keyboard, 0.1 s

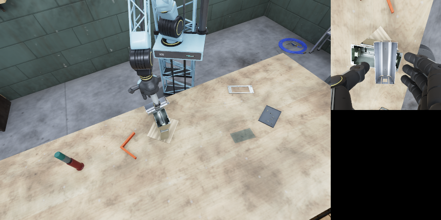R -136 689 541, 0 100 0, -44 0 90, 76, tips 0 -50 176, 30 49 178, 0 50 178, -30 50 178. Base. Camera 970, -8 82 56, 100 10 0

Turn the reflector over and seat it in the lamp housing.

> f4 q1 z2
